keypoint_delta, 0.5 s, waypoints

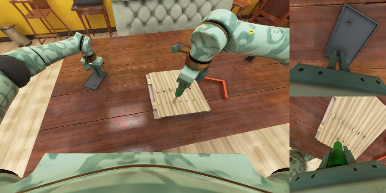R 159 334 239, 0 100 -1, 61 1 79, 37. L -305 485 459, -1 100 1, -100 -1 9, 10. Base. Head 0 60. Camera 501, 0 87 50, 100 0 0

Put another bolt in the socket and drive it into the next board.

R500499500510500513489500486 L501493502 B500500500
